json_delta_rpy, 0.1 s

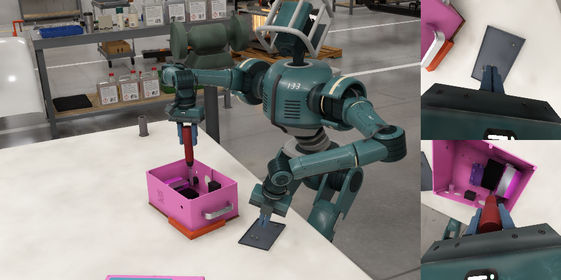R 469 -91 230, 1 1 -100, 50 -87 0, 34. L 452 235 55, -4 -35 -94, -48 83 -29, 2. Base. Camera 1348 1114 833, -58 -72 -38, -76 64 -5

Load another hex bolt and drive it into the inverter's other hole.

{"right": {"position": {"x": -1.2, "y": 1.3, "z": 21.4}, "grip": 0.00}, "left": {"position": {"x": -10.6, "y": -7.5, "z": 5.7}, "rotation": {"roll": -5.9, "pitch": 3.8, "yaw": 4.2}, "grip": 0.00}}
